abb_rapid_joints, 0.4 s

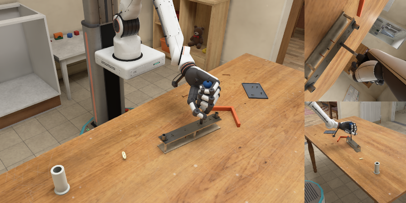R joints 10 25 120 32 -46 -93, 733 -223 156, 48 -85 -22, 83 52 -22, 0, tips 49 91 145, 29 58 91, 8 54 94, -13 49 88, -30 47 84. Torso joints 448. Base. Camera 1178 -887 717, -60 58 -55, 69 72 1
MoveAbsJ [9.6,25.4,120.0,31.9,-45.8,-92.6], vmax, fine, tool0;
g_MoveTo 0.0;
Set_thumb [49.3,91.3,145.4];
Set_index [29.0,57.9,91.0];
Set_middle [7.7,54.2,93.7];
Set_ring [-13.5,48.9,87.8];
Set_little [-30.1,46.8,84.5];
Set_torso [448.0];
Set_base [0.0,0.0,0.0];

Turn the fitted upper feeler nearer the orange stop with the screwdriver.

MoveAbsJ [10.5,26.2,118.6,30.5,-45.1,-92.3], vmax, fine, tool0;
Set_thumb [49.0,92.2,144.9];
Set_index [28.9,66.2,84.2];
Set_middle [6.7,64.3,83.0];
Set_ring [-15.4,57.7,78.7];
Set_little [-31.0,56.7,67.5];
Set_base [0.0,0.1,0.0];
